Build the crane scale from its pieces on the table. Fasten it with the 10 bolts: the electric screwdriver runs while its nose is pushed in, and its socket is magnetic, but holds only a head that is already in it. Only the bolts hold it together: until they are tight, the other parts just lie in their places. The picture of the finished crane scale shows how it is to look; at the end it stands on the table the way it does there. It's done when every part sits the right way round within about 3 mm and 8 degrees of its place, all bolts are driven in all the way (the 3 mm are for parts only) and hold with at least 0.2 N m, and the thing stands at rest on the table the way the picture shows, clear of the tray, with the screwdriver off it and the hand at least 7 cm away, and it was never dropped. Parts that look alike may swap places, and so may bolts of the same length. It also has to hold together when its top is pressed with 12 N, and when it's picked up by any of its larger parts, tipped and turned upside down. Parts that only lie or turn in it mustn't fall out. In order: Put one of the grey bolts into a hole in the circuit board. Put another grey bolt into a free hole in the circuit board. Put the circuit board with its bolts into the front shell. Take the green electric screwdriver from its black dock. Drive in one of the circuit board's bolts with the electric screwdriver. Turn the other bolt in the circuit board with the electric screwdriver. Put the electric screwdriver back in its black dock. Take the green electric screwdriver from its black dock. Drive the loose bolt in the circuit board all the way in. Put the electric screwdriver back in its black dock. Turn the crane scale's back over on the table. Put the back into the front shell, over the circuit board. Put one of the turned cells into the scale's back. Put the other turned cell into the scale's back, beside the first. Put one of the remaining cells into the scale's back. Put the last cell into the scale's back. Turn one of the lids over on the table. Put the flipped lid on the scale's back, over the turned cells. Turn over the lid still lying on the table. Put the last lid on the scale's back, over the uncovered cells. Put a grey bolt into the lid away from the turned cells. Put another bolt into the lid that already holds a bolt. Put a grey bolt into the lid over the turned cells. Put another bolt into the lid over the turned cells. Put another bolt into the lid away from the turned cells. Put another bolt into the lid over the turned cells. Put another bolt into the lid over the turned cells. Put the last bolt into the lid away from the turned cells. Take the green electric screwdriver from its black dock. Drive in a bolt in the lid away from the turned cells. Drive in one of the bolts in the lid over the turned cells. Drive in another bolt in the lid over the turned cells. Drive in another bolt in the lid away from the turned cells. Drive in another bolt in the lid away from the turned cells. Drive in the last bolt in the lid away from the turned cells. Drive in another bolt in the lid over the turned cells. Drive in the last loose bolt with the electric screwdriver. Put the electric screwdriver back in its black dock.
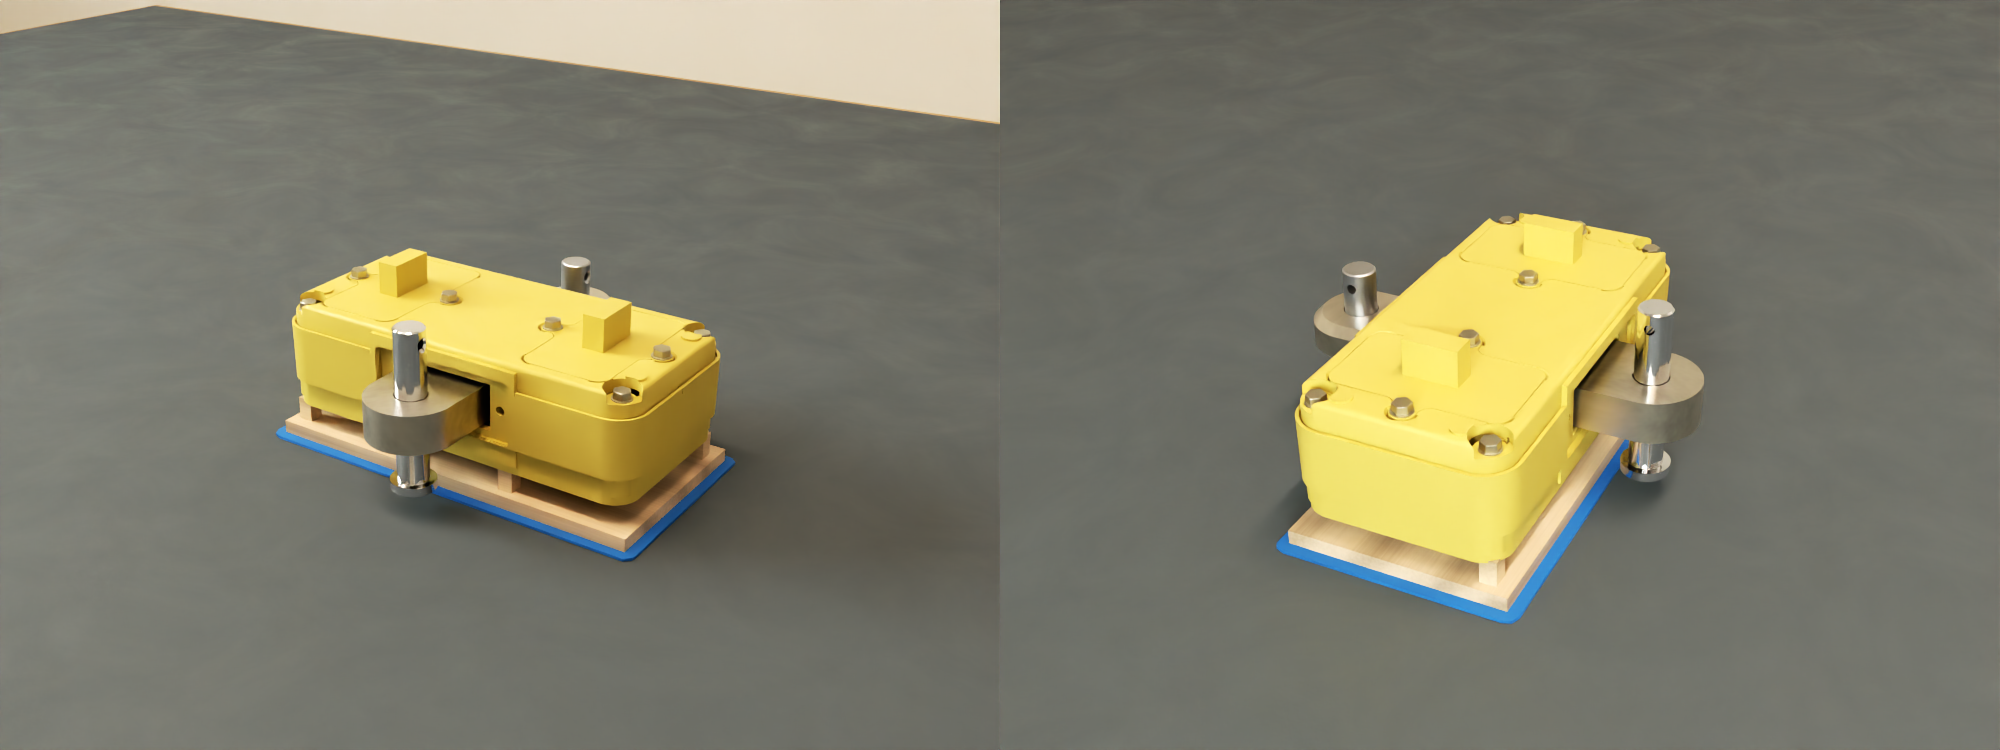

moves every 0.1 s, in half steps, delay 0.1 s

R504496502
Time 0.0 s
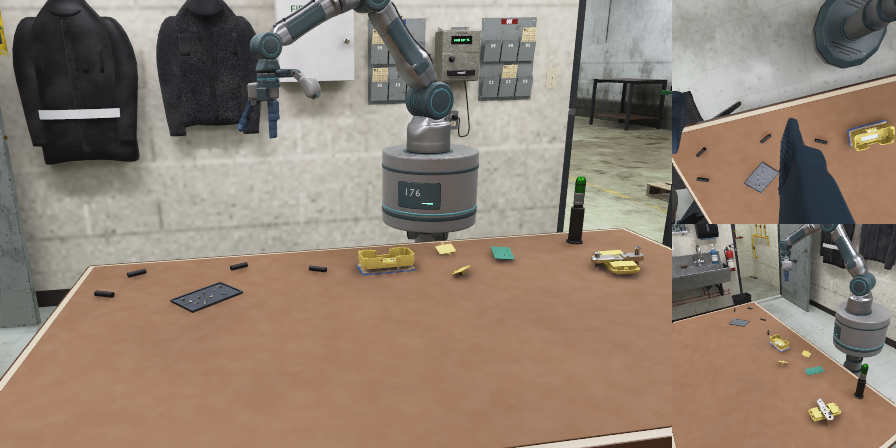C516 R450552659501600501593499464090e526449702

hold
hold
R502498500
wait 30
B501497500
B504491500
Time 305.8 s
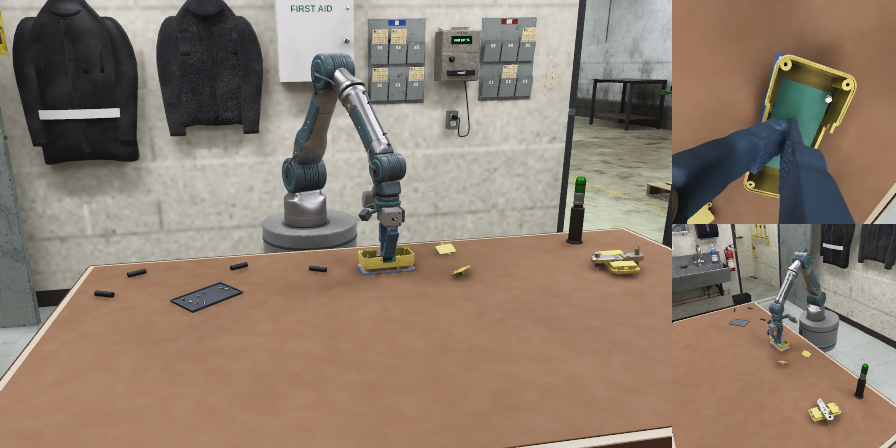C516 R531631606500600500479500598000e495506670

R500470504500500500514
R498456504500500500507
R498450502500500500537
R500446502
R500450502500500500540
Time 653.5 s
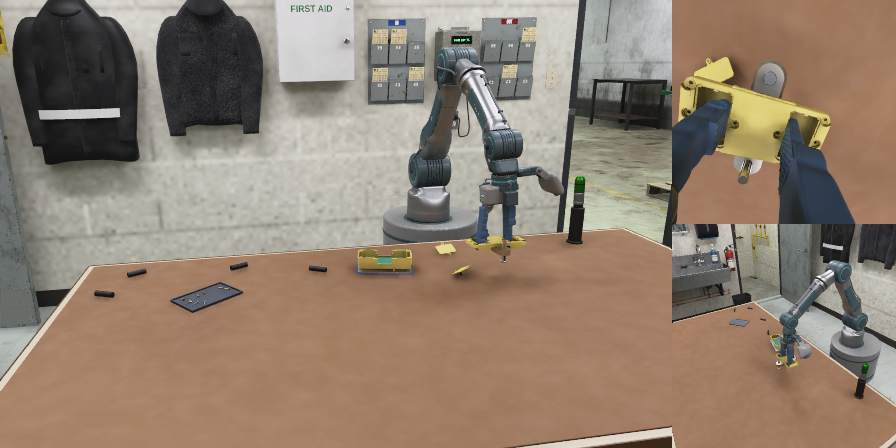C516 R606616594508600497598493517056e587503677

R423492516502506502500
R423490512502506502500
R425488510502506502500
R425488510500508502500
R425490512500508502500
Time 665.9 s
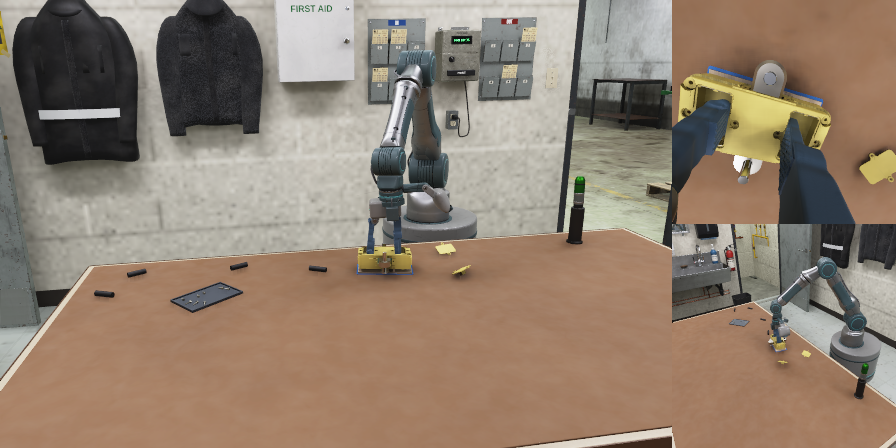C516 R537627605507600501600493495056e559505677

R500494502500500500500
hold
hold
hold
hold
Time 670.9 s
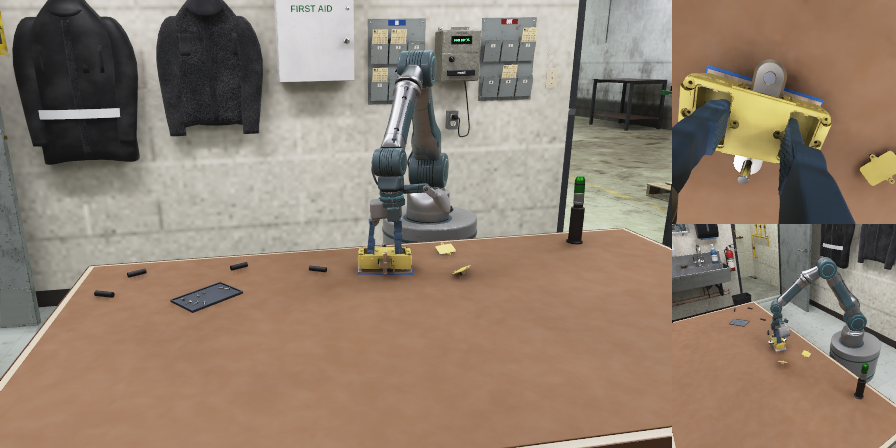C516 R537628605507600501600493495056e559505676

R500504502
hold
R500504500
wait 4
R500502502
R500500504
R500498502
R500496502
hold
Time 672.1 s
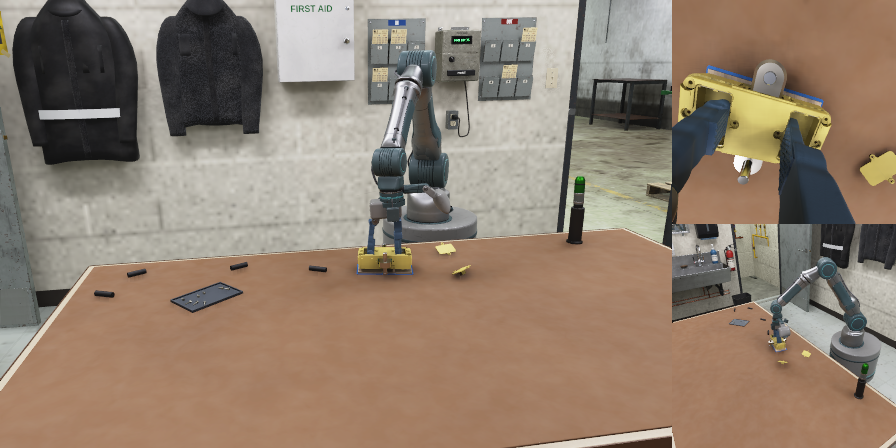C516 R537628605507600501600493495056e559505676

hold
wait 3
R500500502498500498514
R500500502498500498508
hold
R498498502500500500500
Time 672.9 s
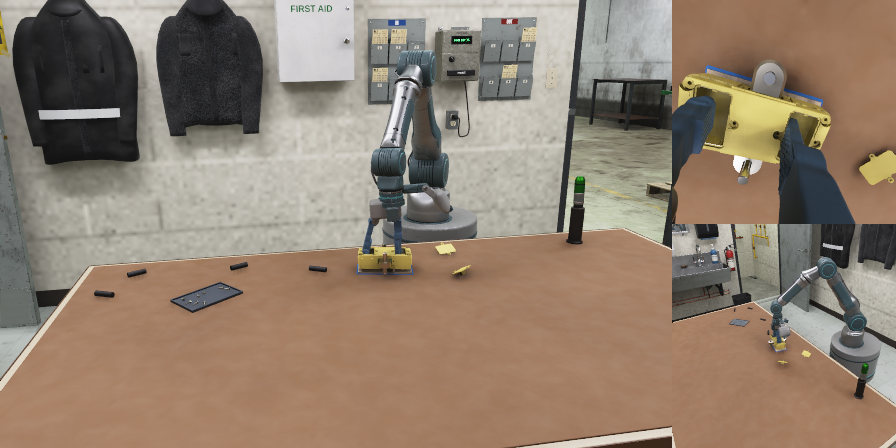C516 R537628605507600500600493495069e559505677

hold
hold
hold
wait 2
R500496500
R502490500
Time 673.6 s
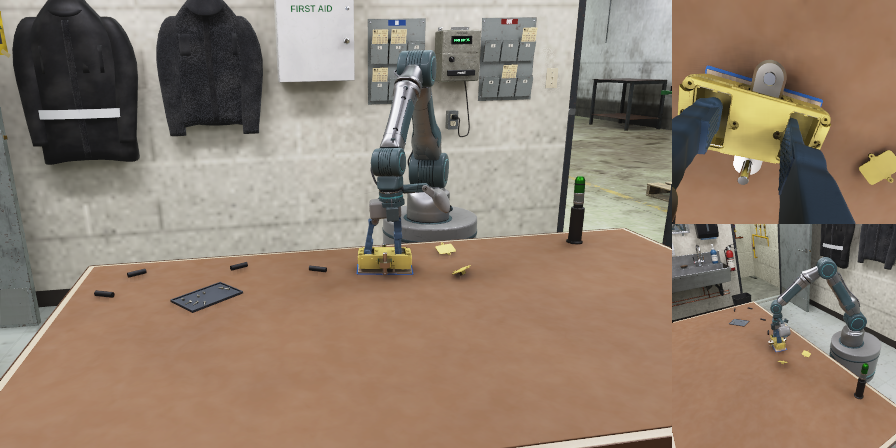C516 R537628606507600500600493495064e559505677

R502476500
R502468502
R500466502
R500472500
R500484502
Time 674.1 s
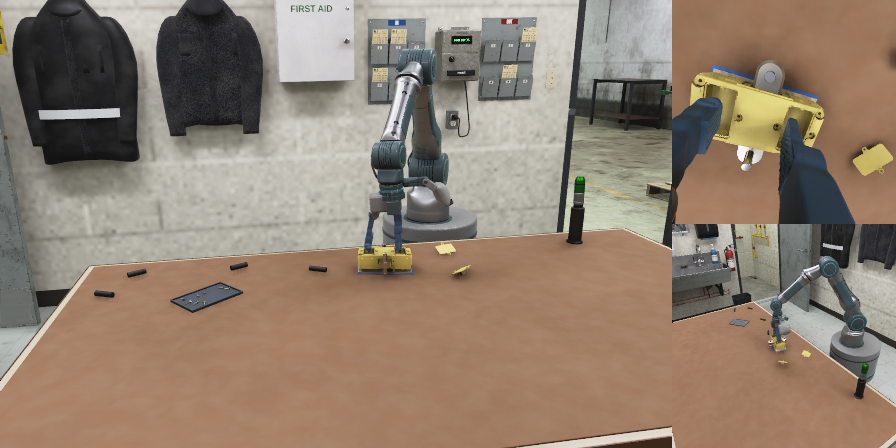C516 R537622605507600500600493495064e560503679

hold
hold
hold
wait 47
R498496502500496500496
R490496501500488500500
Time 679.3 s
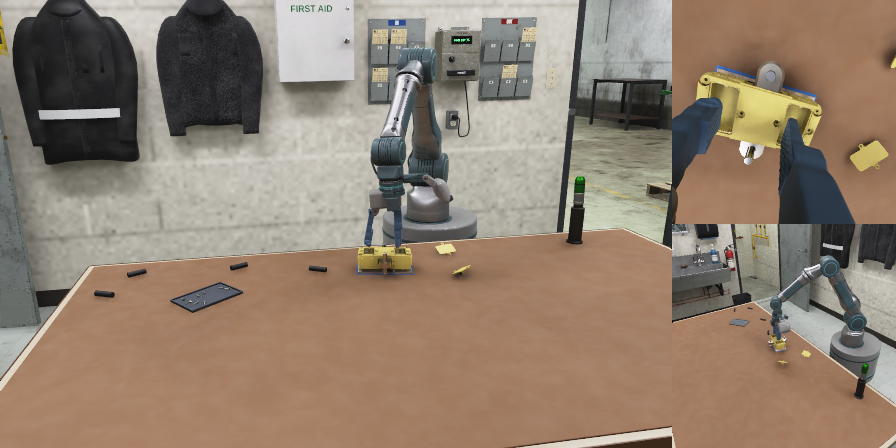C516 R537621605507600500600493495064e560503680

R474496503498478502486
R450496503498462504500
R430496502496446504486
R416498500496434504500
R410500501496428506490
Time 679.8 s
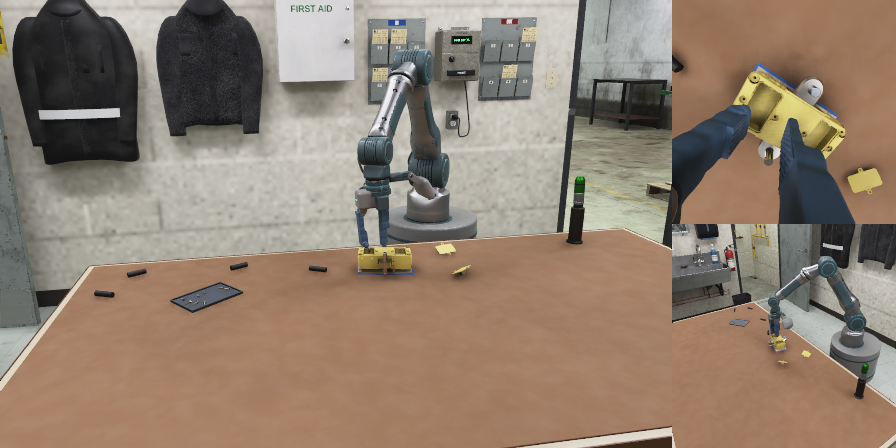C516 R525620605506600500596494528037e556504679

R408500505498426506500
R407500509500426506494
R409504509500426506500
R418508506500432506500
R434510505500446506500
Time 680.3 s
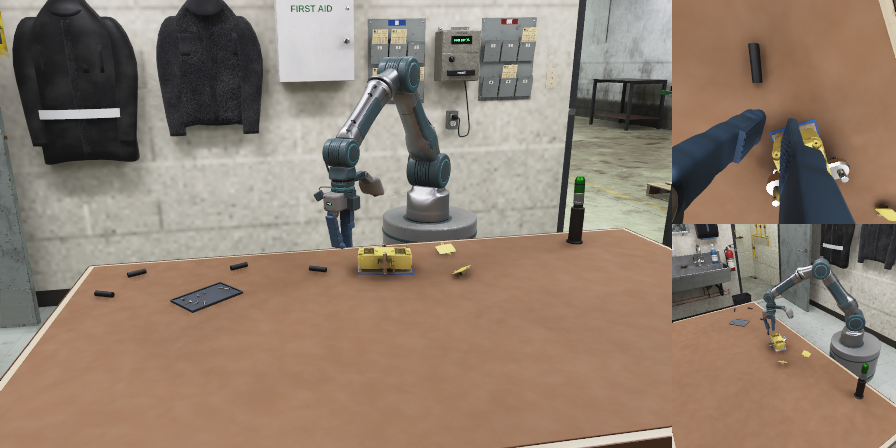C516 R501621607503600500557498582022e546509676

R454510504500462506500
R474508503500478504500
R492506500500490502500
R500502500
hold
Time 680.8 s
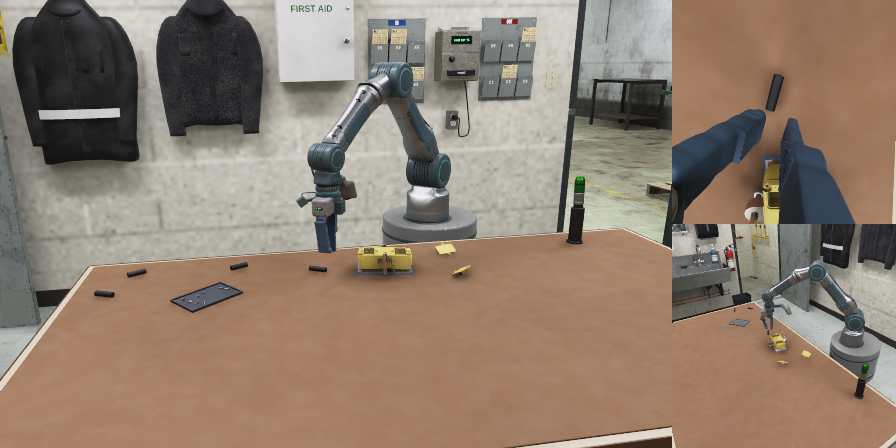C516 R492624607501600501535499594022e540513674

hold
hold
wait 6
R500504498504500498500
R500514496510498497500
R500528492516498495500
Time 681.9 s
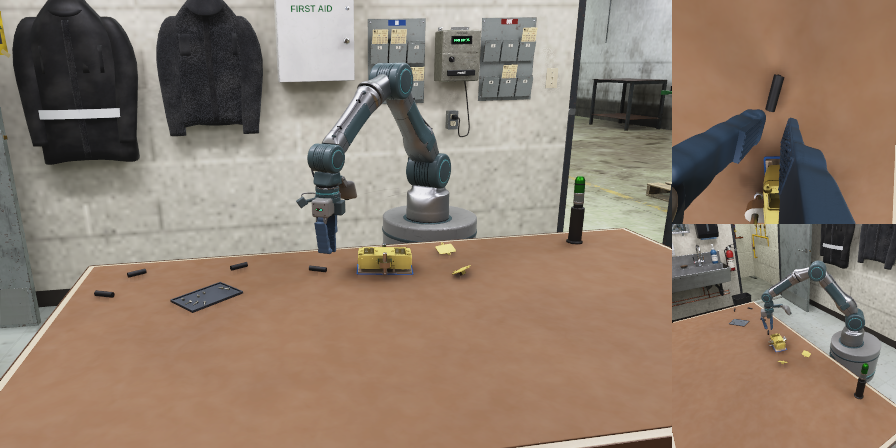C516 R492625606501600502535497594022e540513674

R500536492520498493500
R498538494516498495500
R498534496508500496500
R500524500502500500500
R500516502
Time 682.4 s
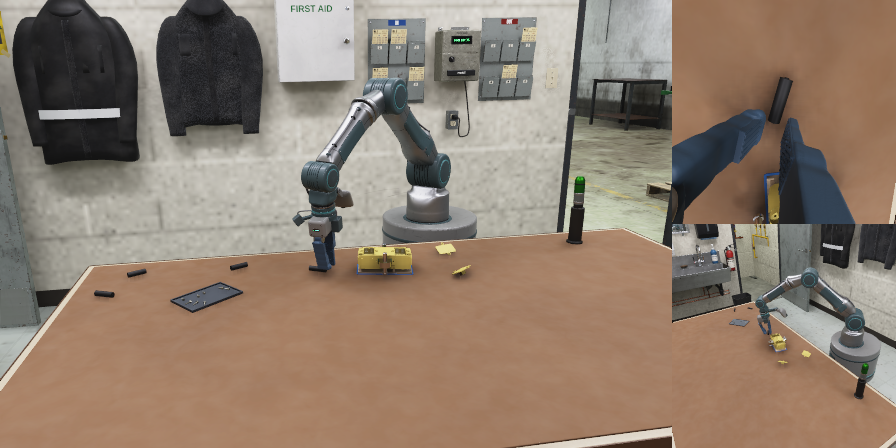C516 R491634604506599515533484593022e535524664

R500508500
R500502500500500500500
hold
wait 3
R502500502
R502502502
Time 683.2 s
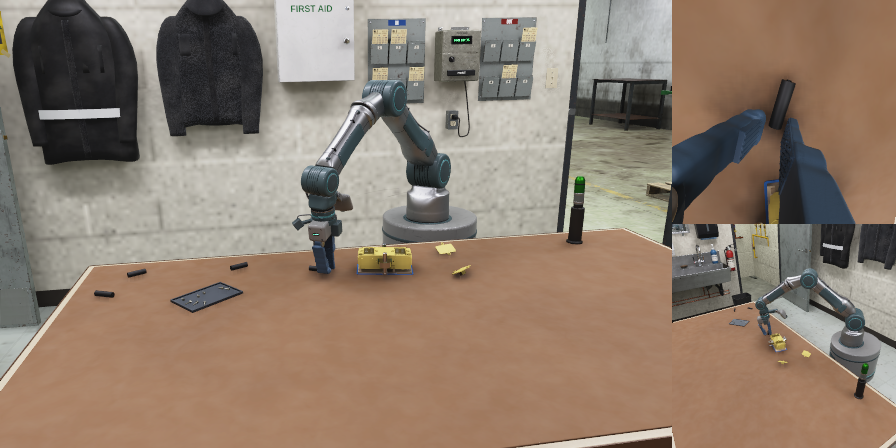C516 R491636604505599515533484593022e534525663

R502504502
R502504502
R502504502
R502502502
R502498502
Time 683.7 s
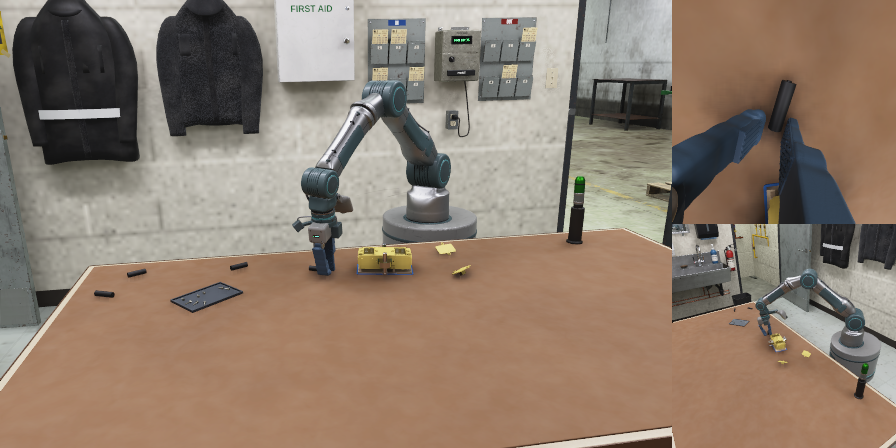C516 R491637605505599515533484593022e534525663

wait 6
R502498500502500500495
R500498500506500498500
R500498498512500497491
R500498496514500495500
R500500496516500493494
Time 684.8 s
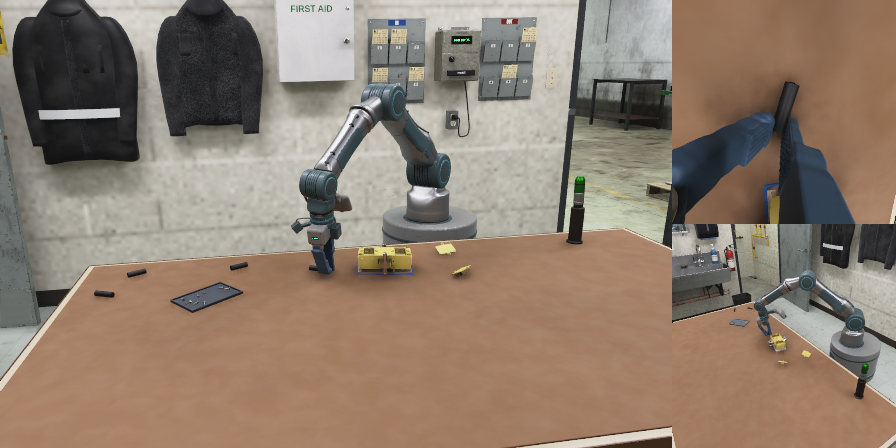C516 R491637604507597521533478592013e533528661

R500500498512500495500
R502500500508500496500
R502500502504500498500
hold
hold
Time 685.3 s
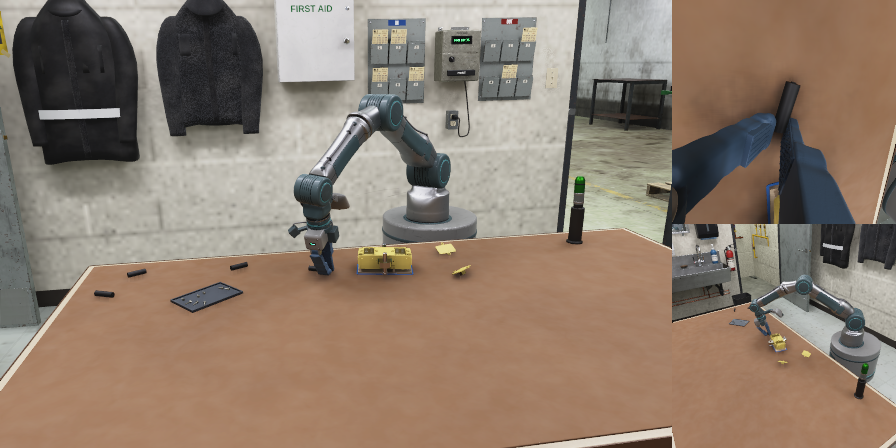C516 R490637604511595530532468589011e531535656

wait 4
R504498500
R504496500
R504484500
R502468502
R502460502
R502466504
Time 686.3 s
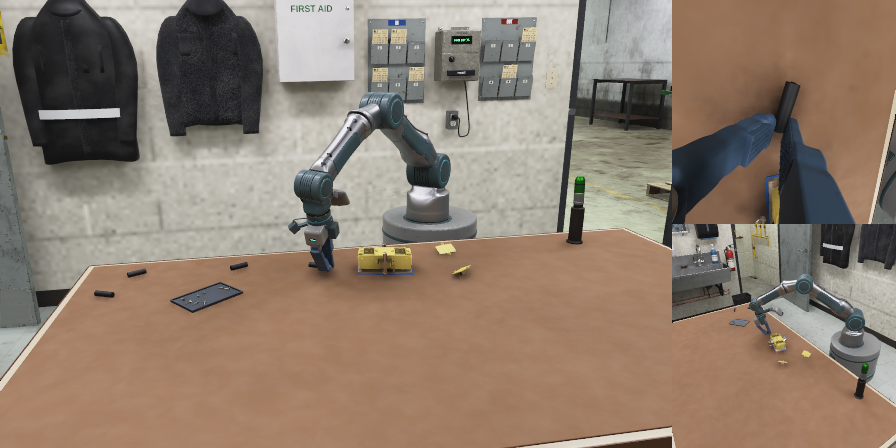C516 R490633604511595529532469589011e532533657

R502480502
R500490500
hold
R502496502
hold
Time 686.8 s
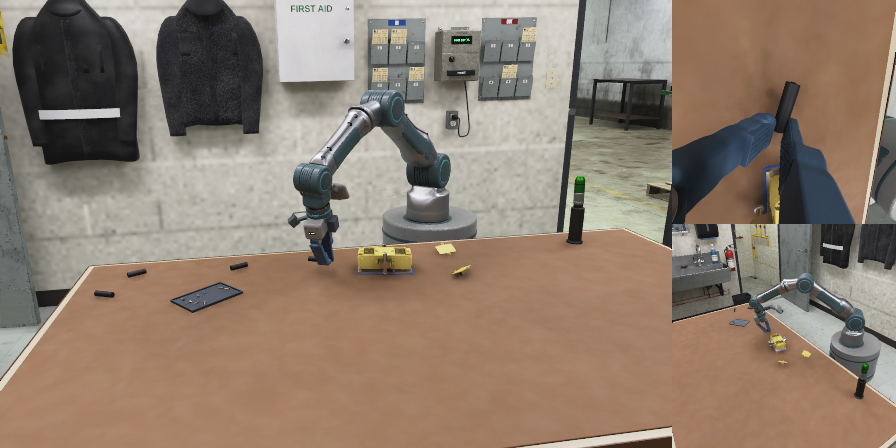C516 R490630604511595530532468589011e532532658

hold
hold
R502494500
R502484502
R504470502498502500500
R510456499494510498500
